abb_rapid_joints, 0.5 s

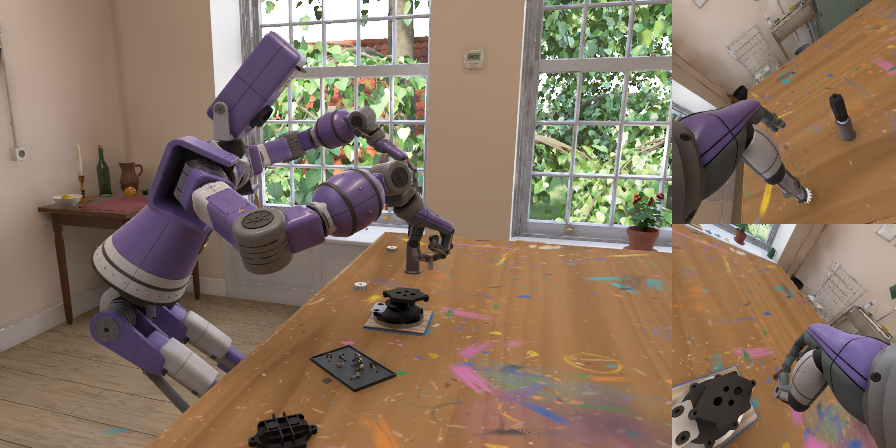R joints 99 59 -52 103 68 -73 20, 591 -253 909, 2 1 -100, 95 31 3, 1, tips 18 35 106, 19 57 107, 7 45 63, -10 44 55. L joints 135 68 -80 103 85 -73 21, 561 291 1004, 0 0 -100, -97 26 0, 96, tips 15 11 123, 24 -102 125, 6 -104 125, -10 -40 65. Torso joints 309. Base. Camera 396 -1368 1256, -1 97 -22, 100 1 -1
T_ROB_R: MoveAbsJ [99.2,58.9,-52.0,102.7,67.9,-72.5,20.0], vmax, fine, tool0;
T_ROB_R: g_MoveTo 0.7;
T_ROB_R: Set_thumb [18.2,35.3,105.8];
T_ROB_R: Set_index [18.9,57.4,107.4];
T_ROB_R: Set_middle [6.6,44.7,62.6];
T_ROB_R: Set_ring [-9.9,43.5,55.5];
T_ROB_L: MoveAbsJ [134.6,67.9,-80.3,102.6,85.2,-73.4,21.5], vmax, fine, tool0;
T_ROB_L: g_MoveTo 96.0;
T_ROB_L: Set_thumb [15.4,10.5,123.3];
T_ROB_L: Set_index [23.6,-102.3,125.5];
T_ROB_L: Set_middle [6.5,-103.9,125.4];
T_ROB_L: Set_ring [-10.4,-40.0,65.4];
Set_torso [308.7];
Set_base [0.0,0.0,0.0];

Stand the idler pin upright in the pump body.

T_ROB_R: MoveAbsJ [90.6,61.7,-53.5,112.3,61.9,-66.3,26.3], vmax, fine, tool0;
T_ROB_R: g_MoveTo 0.0;
T_ROB_R: Set_thumb [18.7,41.1,103.4];
T_ROB_R: Set_index [19.8,51.5,104.3];
T_ROB_R: Set_middle [6.7,44.6,62.8];
T_ROB_R: Set_ring [-9.9,43.6,55.5];
T_ROB_L: Set_thumb [15.5,10.6,123.3];
T_ROB_L: Set_index [23.7,-104.1,125.3];
T_ROB_L: Set_middle [6.4,-104.1,125.3];
T_ROB_L: Set_ring [-10.5,-40.6,64.9];
Set_base [0.0,0.2,0.0];
